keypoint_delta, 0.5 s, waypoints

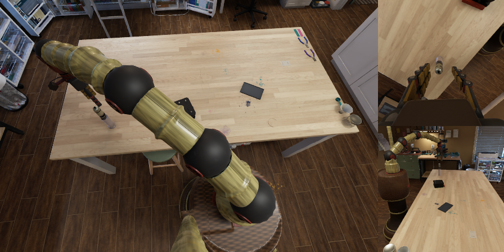R -457 695 464, 2 100 0, 69 -1 -72, 62. Base. Camera 979, 1 91 42, 100 -1 0

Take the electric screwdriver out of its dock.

R474510493496501498498501500 B500500500
